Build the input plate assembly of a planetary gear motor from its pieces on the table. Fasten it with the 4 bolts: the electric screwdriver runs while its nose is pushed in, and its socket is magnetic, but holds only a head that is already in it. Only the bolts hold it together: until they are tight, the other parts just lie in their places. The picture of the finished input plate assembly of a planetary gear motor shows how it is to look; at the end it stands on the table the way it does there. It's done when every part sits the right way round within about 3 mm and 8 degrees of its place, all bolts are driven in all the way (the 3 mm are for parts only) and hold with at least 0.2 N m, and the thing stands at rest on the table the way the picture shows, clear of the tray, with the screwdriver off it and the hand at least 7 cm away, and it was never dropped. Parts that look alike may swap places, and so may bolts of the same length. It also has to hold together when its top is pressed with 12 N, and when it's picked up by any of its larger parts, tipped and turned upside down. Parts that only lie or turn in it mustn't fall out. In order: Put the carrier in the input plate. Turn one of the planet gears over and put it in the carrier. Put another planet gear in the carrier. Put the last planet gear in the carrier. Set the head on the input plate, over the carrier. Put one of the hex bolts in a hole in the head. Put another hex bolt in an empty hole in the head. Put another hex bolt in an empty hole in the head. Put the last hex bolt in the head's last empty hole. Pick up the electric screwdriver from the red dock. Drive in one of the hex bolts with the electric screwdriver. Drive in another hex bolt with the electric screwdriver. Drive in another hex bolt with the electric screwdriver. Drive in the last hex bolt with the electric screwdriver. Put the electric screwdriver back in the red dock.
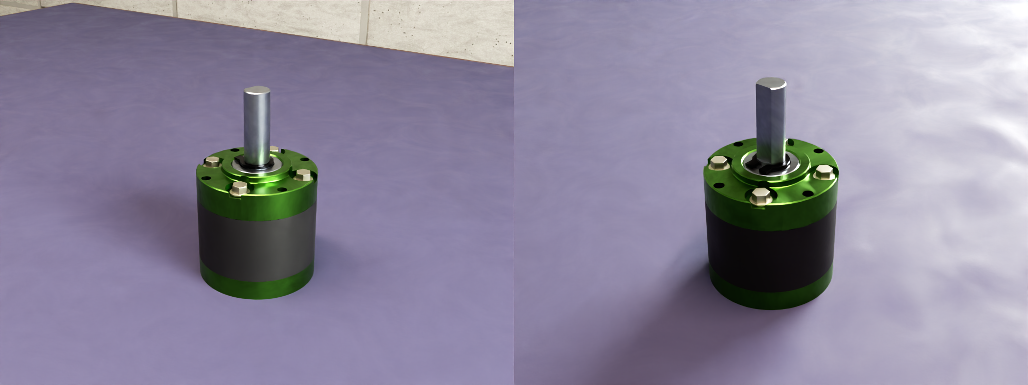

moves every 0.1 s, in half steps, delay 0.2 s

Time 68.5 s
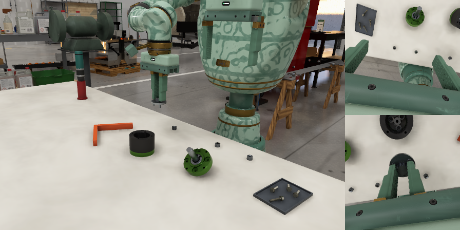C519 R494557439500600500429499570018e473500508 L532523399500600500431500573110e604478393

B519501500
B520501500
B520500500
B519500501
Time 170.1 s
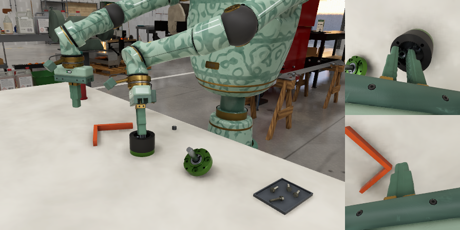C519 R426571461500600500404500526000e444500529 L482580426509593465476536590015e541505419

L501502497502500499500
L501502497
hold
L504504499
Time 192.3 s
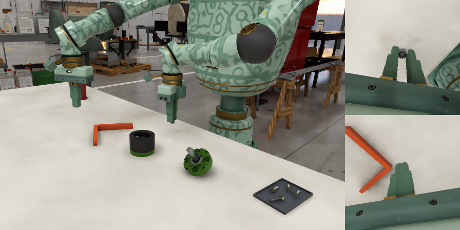C519 R426571461500600500404500526000e444500529 L501582465504600505551493586015e551513414

L456472420517518488500
L457472417517516488500
L459472417515516488500
L461478423515518488500
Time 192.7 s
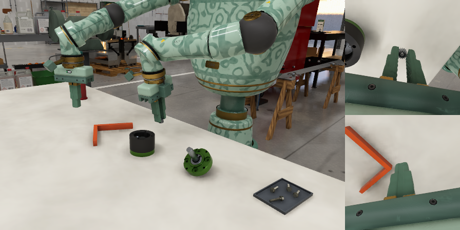C519 R426571461499600500404499526000e444500529 L492576447516597518560476577015e549507411

L462490431513518489500
L472502450508512493500
L487516475
L496518489
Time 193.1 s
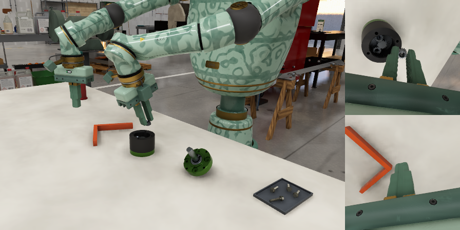C519 R426571461500600500404500526000e444500529 L484573433527593526566463566015e540503419

L501512496
L500504500500500500500
L501502502
hold
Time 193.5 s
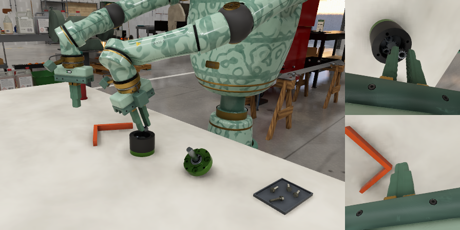C519 R426571461500600500404500526000e444500529 L484576431527593525566463566015e538503421

hold
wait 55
L500500500
L500506500
L501510502
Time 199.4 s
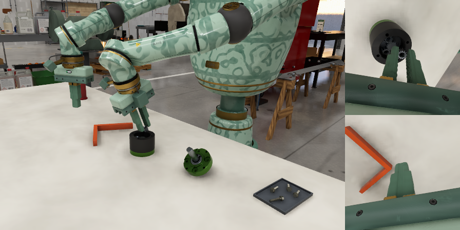C519 R426571461500600500404500526000e444500529 L484576431527593525566463566015e538503422

L503512501
L502512499
L503508501
L501506504
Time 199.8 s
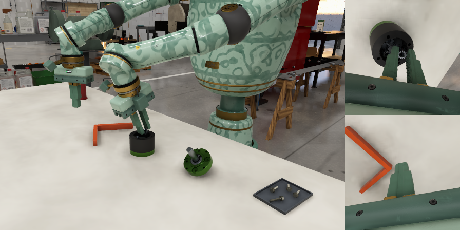C519 R426571461500600500404500526000e444500529 L484579431527593525566463566015e538504423

L503504503
L503500503
L503500501
L503502501
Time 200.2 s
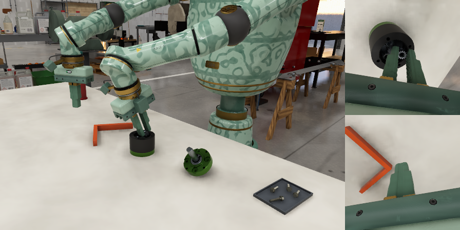C519 R426571461500600500404500526000e444500529 L484580432527593525566463566015e538505423

L501502502
L501502502
L501502504
L501502504
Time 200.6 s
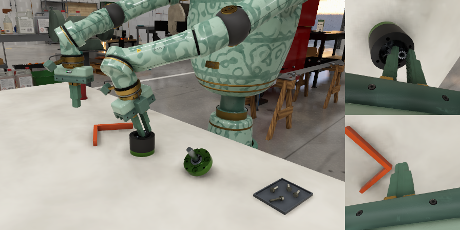C519 R426571461500600500404500526000e444500529 L484581432527593525566463566015e538505424

L501504504
hold
hold
L501500502
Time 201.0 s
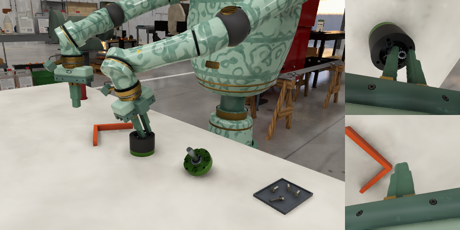C519 R426571461500600500404500526000e444500529 L484581432527593525566463566015e538505424

hold
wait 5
L501500502500500500514
L501500502500500500506
hold
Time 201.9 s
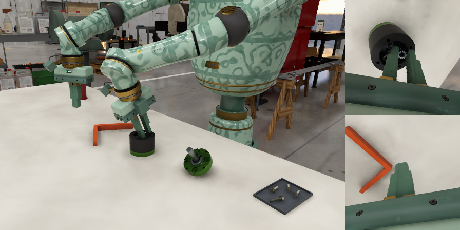C519 R426571461500600500404500526000e444500529 L484581432527593525566463566015e538505424

hold
L500496500
L497488499
L496484495496500506500
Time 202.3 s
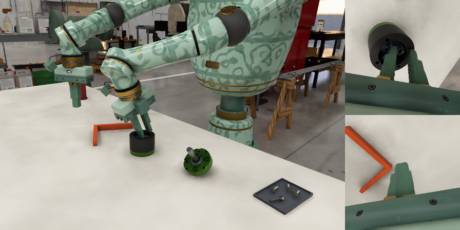C519 R426571461500600500404500526000e444500529 L484581432527593525566463566021e538505424

L498490494487500513500
L501496496481500519479
L502498499479500524500
L502498499477500525500
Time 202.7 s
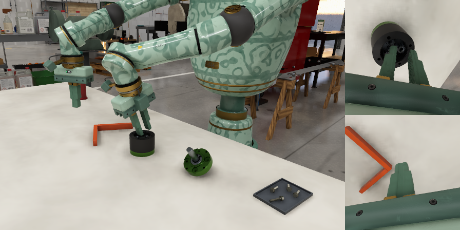C519 R426571461500600500404500527000e444500529 L484579431521596519568472568021e543505417

L502498499479500524500
L502500499485500518500
L502504499492500509500
L502506499497500503500
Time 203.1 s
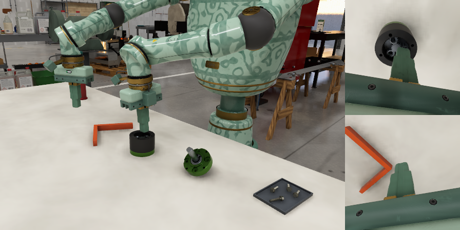C519 R426571461500600500404500526000e444500529 L484579431503600503571496570000e550506410

L500506500
L500506500
L502506499
L503506501
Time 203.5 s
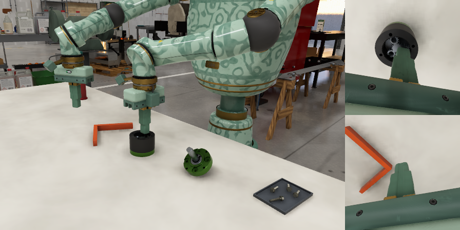C519 R426571461500600500404500526000e444500529 L484580431501600500571500571000e551507410

L500508500
L500508500
L501508502
L501506502
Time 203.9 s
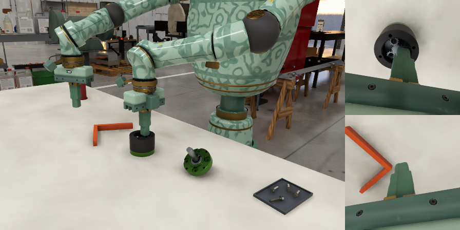C519 R426571461500600500404500526000e444500529 L484582431501600500571499570000e551508410

L500504500
L500502500
hold
hold
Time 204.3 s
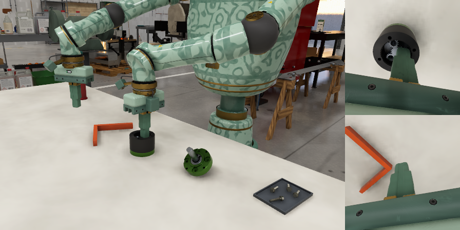C519 R426571461500600500404500526000e444500529 L484583431501600500571499571000e551508411

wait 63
L500500500
R492500509 L500488500
R485498518 L500470500
R476498527 L502460499500502500500
R471498533 L506460494501506497540
R476500527 L518468477506520494540
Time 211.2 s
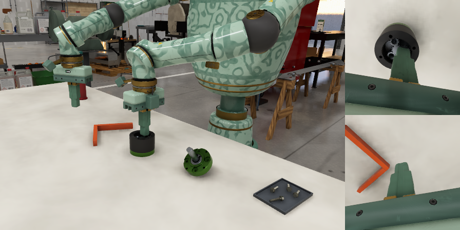C519 R424571463500600500404500526000e444500532 L484579431500600500571500570000e551506409

R483500518 L529476461511536488540
R491500511 L539478448516546484516
L544478438518552483500
L548480435517554482500
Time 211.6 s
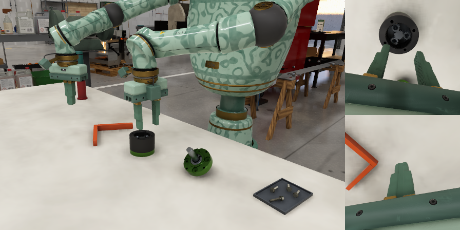C519 R419571468500600500404500526000e443500535 L488572425507600505583491555050e554502404

L550478436517556482500
R501500502 L550478436517556482500
L549478439517554482500
L541484448516550484500
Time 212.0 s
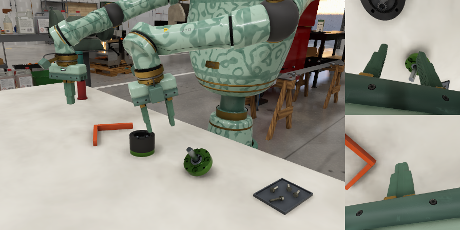C519 R419571469500600500404500526000e443500535 L499568411524596512596474514050e557499400

R500498500 L533494459512544485500
L528504469507530489500
L525512479502514495500
L521518488501506497500
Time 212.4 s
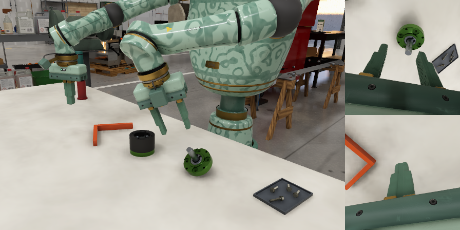C519 R419571469500600500404500526000e443500535 L508565400539591511590464477050e557498400

L518522496500502500500
L510516499
L503508501
L500502500
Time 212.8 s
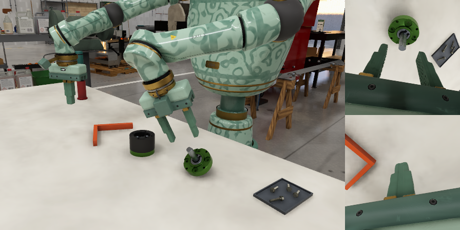C519 R419571469500600500404500526000e443500535 L512569398541591511589463473050e559501400

hold
hold
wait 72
L502500499500500500484
L506510500
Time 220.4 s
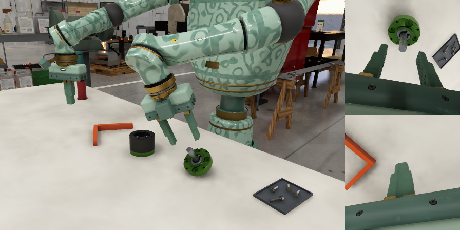C519 R419571469500600500404500526000e443500535 L512570398541591510589463473050e559501400

L511520502
L512522504
L511518502
L509516501
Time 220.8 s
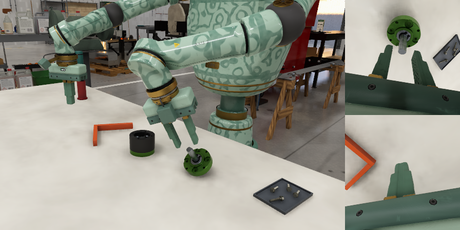C519 R419571469500600500404500526000e443500535 L514574398541591510589463473034e560503400

L507516502
L508516504
L510514503
L509512501
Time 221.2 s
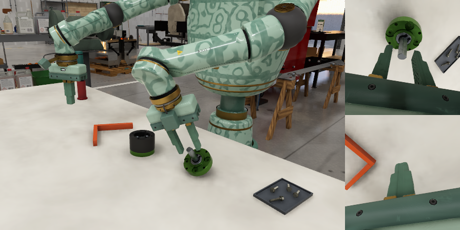C519 R419571469500600500404500526000e443500535 L515577398541591511589463473034e561505401

L504510501
L503508501
L503506503
hold
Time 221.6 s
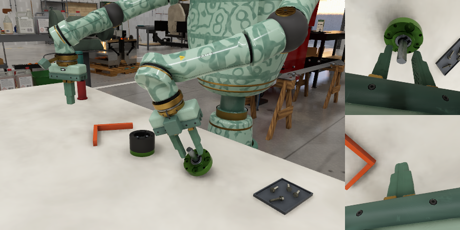C519 R419571469500600500404500526000e443500535 L516580398541591511589463473034e562506401

L502500499
L500500500500500500466
hold
hold
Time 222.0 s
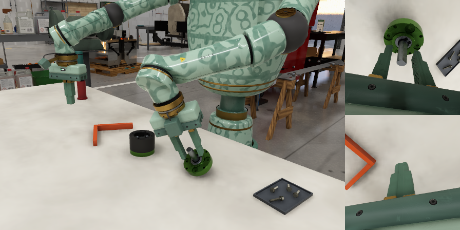C519 R419571469500600500404500526000e443500535 L517580398541591511589463473029e562506401

hold
L502498499
hold
hold
hold
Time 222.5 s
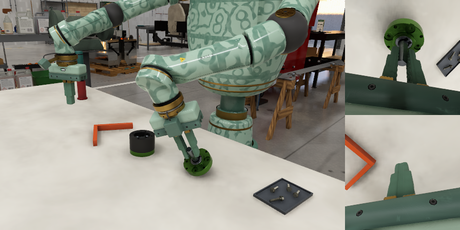C519 R419571469500600500404500526000e443500535 L517580399541591511589463473015e562507401

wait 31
L501486502
L499470504498500501500
L487452517496498506500
L473446532489498512500
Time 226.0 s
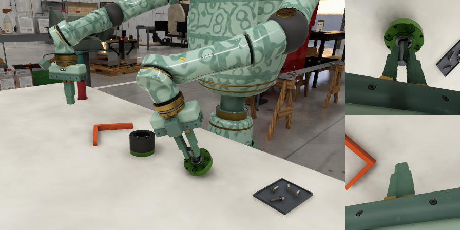C519 R419571469500600500404500526000e443500535 L517579399541591510589463473015e563505400

L457450548481498519500
L447458562475496525500
L441458569474496530500
L440458571476496529500
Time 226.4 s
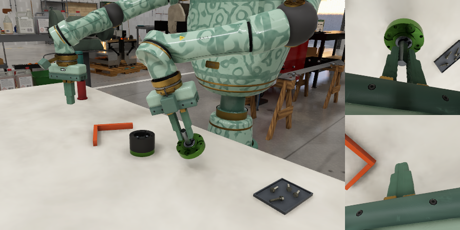C519 R419571469500600500404500526000e443500535 L509569407529596499593471479015e563501397

L442458571476496527500
L446462569474498528500
L456472555479498524500
L469486540485498518500
